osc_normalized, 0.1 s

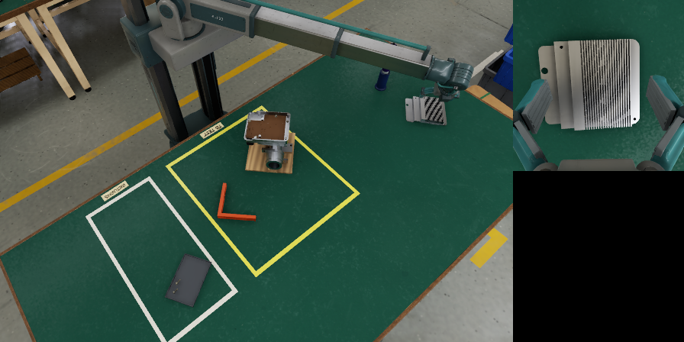R 862 594 81, -31 36 -88, 75 66 0, 96. Base. Camera 1283 -552 1185, -45 31 -84, 62 78 -5

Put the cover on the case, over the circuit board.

[0.000, 0.000, -0.006, -0.021, -0.017, 0.000, -1.00, 0.000, 0.000, 0.000]
